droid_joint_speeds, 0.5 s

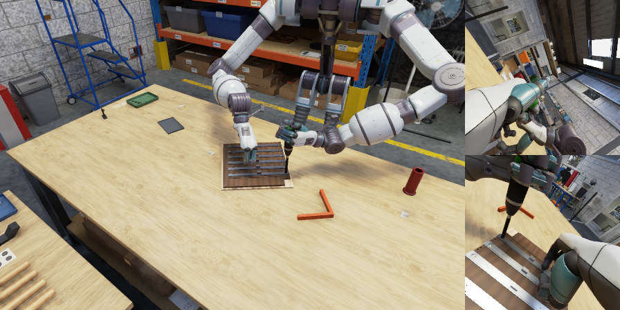R joints 48 37 -45 102 42 -61 9, 686 -111 59, 0 0 -100, 81 58 0, 1, tips 24 43 133, 27 73 136, 8 54 93. L joints 80 44 -109 101 -101 -47 -103, 631 -24 234, -4 -97 23, -100 2 -9, 0, tips 85 -117 98, 31 -58 101, 7 -49 89. Torso joints 520. Base. Camera 1591 313 844, -70 -39 -60, -47 88 -3

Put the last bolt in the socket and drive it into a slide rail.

[0.00, 0.00, 0.00, 0.00, 0.00, 0.00, 0.00, 0.99, 0.000, 0.000, 0.000, 0.000, 0.000, 0.000, 0.000, 0.000, 0.000, 0.00, -0.01, -0.02, -0.01, 0.00, -0.02, 0.00, 1.00, 0.000, 0.000, 0.000, 0.000, 0.000, 0.000, 0.000, 0.000, 0.000, 0.000, 0.000, 0.000, 0.000]
